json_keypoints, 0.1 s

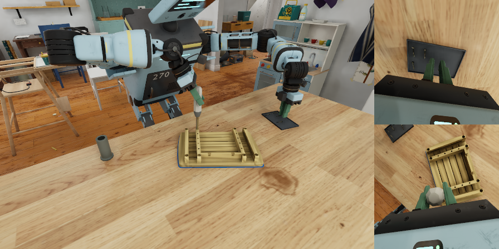R 484 -74 176, 32 39 -86, 78 -63 1, 30. L 603 329 37, 0 0 -100, 95 -31 0, 13. Base. Camera 1020 -490 506, -70 46 -55, 56 83 -1
{"right": {"points": [445.4, -121.5, 279.7, 464.6, -58.5, 176.3, 503.7, -90.0, 176.6]}, "left": {"points": [602.2, 328.3, 157.2, 618.6, 323.6, 37.2, 586.9, 334.1, 37.1]}, "base": [0.0, 0.0, 0.000]}

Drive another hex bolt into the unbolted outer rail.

{"right": {"points": [445.8, -121.1, 287.7, 476.3, -67.4, 184.4, 491.9, -80.0, 184.4]}, "left": {"points": [607.3, 307.3, 170.2, 623.1, 301.0, 50.2, 592.5, 314.5, 50.1]}}
